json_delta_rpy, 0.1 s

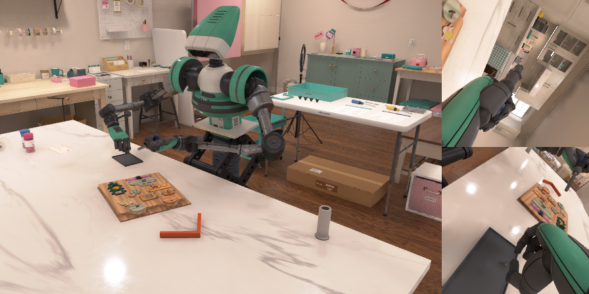R 420 -255 45, 0 5 -100, 9 99 5, 3, tips 18 34 106, 18 60 108, 7 44 74, -10 40 66, -21 39 59. L 556 111 274, 55 -39 74, -83 -13 54, 0, tips 65 -95 80, 22 -37 72, 5 -36 73, -11 -29 65, -28 -39 71. Base. Camera 1409 1269 713, -70 -63 -34, -68 74 2

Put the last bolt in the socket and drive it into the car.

{"right": {"position": {"x": -0.5, "y": -0.2, "z": -0.6}, "rotation": {"roll": 0.0, "pitch": 0.1, "yaw": -6.1}, "grip": 0.02}}
